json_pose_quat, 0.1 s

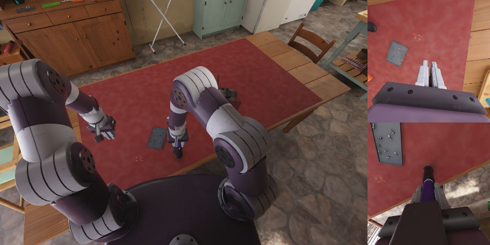R 360 -25 914, 0 -1 -100, 0 -100 1, 31. L 404 288 1007, 0 0 -100, 0 100 0, 10. Base. Camera 12 -7 1671, 53 -7 -84, -13 -99 0
{"right": {"position": [0.360, -0.025, 0.914], "rotation": [0.003, 1.000, -0.002, 0.001], "gripper": 0.031}, "left": {"position": [0.404, 0.288, 1.007], "rotation": [0.001, -0.001, -1.000, 0.001], "gripper": 0.010}, "base": [0.000, 0.000, 0.000]}

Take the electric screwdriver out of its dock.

{"right": {"position": [0.360, -0.025, 0.941], "gripper": 0.021}}
